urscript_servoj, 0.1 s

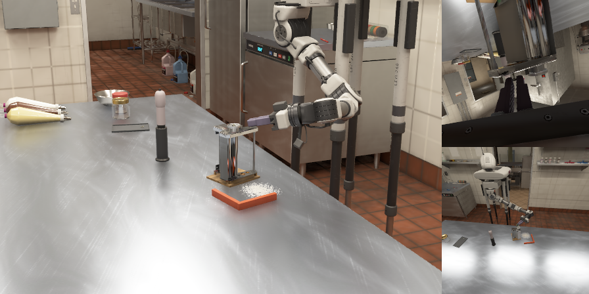R joints -107 54 64 76 57 90 78, 579 419 181, 72 -65 -24, 67 74 0, 6. Torso joints 668. Base. Camera 1280 1997 648, -34 -89 -30, -93 36 -1
servoj([-1.8692, 0.9382, 1.1152, 1.3223, 0.9901, 1.5642, 1.3630])
rq_move(241)
set_torso([0.668])
set_base([0.000, 0.000, 0.0000])

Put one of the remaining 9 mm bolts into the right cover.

servoj([-1.8608, 0.9410, 1.1129, 1.3132, 0.9891, 1.5624, 1.3661])
rq_move(255)
